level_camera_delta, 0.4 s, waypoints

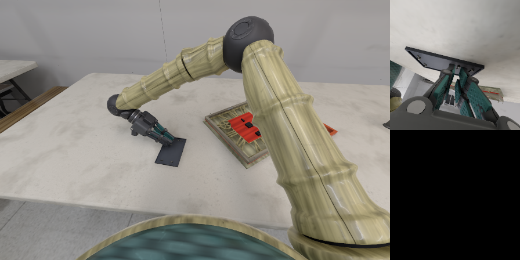R -120 469 418, 75 62 -23, 29 0 96, 12. Base. Head 6 44. Camera 1263, 0 70 71, 100 0 0

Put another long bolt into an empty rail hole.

R500501501500500500500 B500500500
